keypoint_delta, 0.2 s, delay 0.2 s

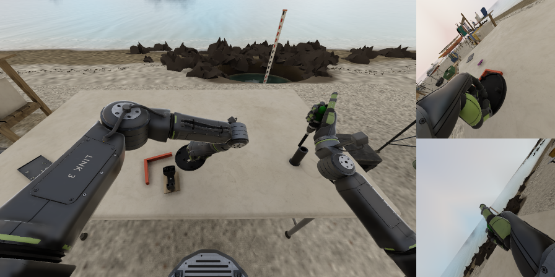R 342 285 448, -54 -19 82, 84 -16 52, 0, tips 66 95 80, 22 45 81, 5 36 71, -11 33 68, -29 47 75. L -48 482 370, -19 98 4, 95 20 -23, 0, tips 18 -35 106, 19 -55 108, 7 -45 63, -10 -43 56, -22 -42 51. Base. Head 0 45. Camera 587, 0 71 71, 100 0 0

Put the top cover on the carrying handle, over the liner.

R496511500494499497494499498t498501500i500500498m500501498r500501499l500501500 L488499495504501507509501520t502494497i501506497m500500500r500501501l500500500 B500500500
